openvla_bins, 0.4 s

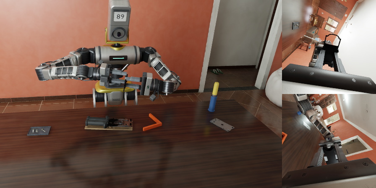R -86 -83 1212, 99 14 4, 13 -79 -60, 38. L -70 -60 1185, -99 -11 -7, 13 -79 -60, 27. Base. Camera 823, 5 -90 -44

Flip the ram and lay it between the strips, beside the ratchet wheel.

128 128 128 128 128 128 65 128 128 128 128 128 128 96 128 128 128
